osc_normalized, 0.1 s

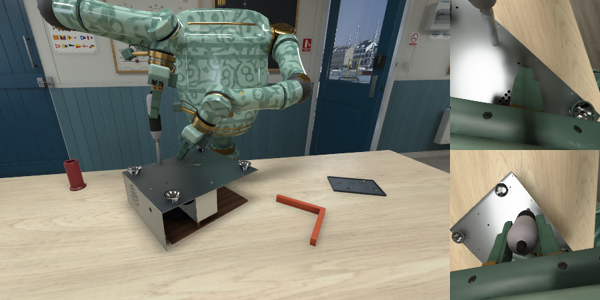R 383 -232 260, 5 -24 -97, -99 -12 -2, 31. L 361 -174 121, -26 -54 -80, -90 44 0, 0. Base. Camera 980 -120 364, -93 13 -35, 14 99 -1

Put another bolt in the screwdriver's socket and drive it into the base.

[0.000, 0.000, 0.000, 0.000, 0.000, 0.000, 0.62, 0.000, 0.000, 0.000, 0.000, 0.000, 0.000, 1.00, 0.000, 0.000, 0.000]
